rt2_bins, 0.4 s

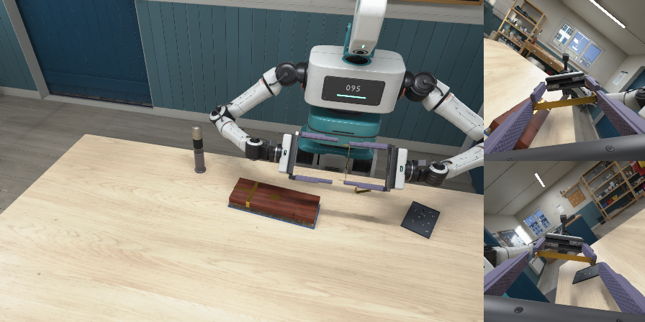R 382 -43 221, 0 100 0, 71 0 -70, 128. L 382 16 220, 1 -100 -1, -71 -1 70, 116. Base. Camera 1331 -130 938, -76 -17 -62, -22 97 0

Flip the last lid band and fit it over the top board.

0 150 81 144 97 123 119 0 131 120 116 164 108 122 43 128 128 128
